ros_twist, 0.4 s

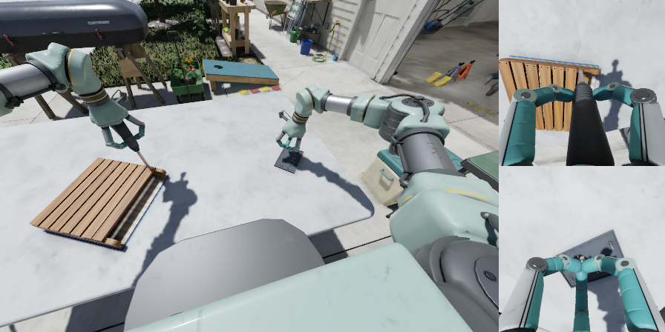R 584 -322 820, 5 15 -99, -18 -97 -16, 0, tips 0 -8 133, 6 4 133, -7 4 132. L 628 270 958, 1 -2 -100, 18 -98 2, 31, tips 0 26 133, 18 -10 133, -21 -11 133. Base. Head -15 50. Camera 101 -20 1352, 61 -16 -77, -26 -97 0

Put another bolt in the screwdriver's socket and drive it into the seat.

right_twist: {linear: {x: -0.058, y: 0.179, z: 0.025}, angular: {x: 0.69, y: -0.45, z: 0.52}}
right_gripper: {position: 0.000}
right_thumb: {thumb_x: 0.000, thumb_y: 0.000, thumb_z: 0.000}
right_index: {index_x: 0.000, index_y: 0.000, index_z: 0.000}
right_middle: {middle_x: 0.000, middle_y: 0.000, middle_z: 0.000}
left_twist: {linear: {x: -0.002, y: -0.001, z: 0.012}, angular: {x: 0.00, y: 0.00, z: 0.00}}
left_gripper: {position: 0.013}
left_thumb: {thumb_x: 0.000, thumb_y: -0.049, thumb_z: -0.028}
left_index: {index_x: -0.055, index_y: 0.032, index_z: -0.046}
left_middle: {middle_x: 0.059, middle_y: 0.032, middle_z: -0.045}
cmd_vel: {linear: {x: 0.000, y: 0.000}, angular: {z: 0.000}}
head: {pan: 0.00, tilt: 0.00}
